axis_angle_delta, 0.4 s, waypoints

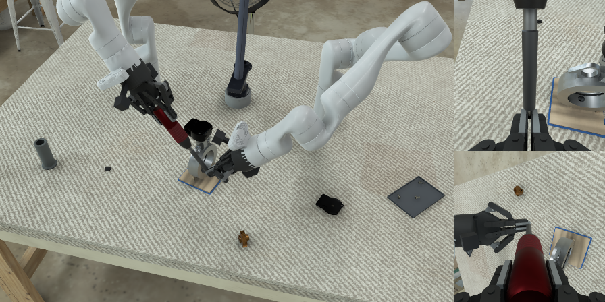R 505 -85 322, 5 54 -84, -12 -83 -54, 35. L 516 45 162, -6 -72 -69, -100 8 1, 3. Camera 1250 253 989, -69 -16 -70, -23 97 0

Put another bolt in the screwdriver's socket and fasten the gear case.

right position: -0.1 0.0 0.0; rotation: 0.98 0.01 0.19 0.2; gripper: 2.4
left position: -0.1 0.0 0.0; rotation: 0.36 -0.87 -0.34 0.6; gripper: 1.8
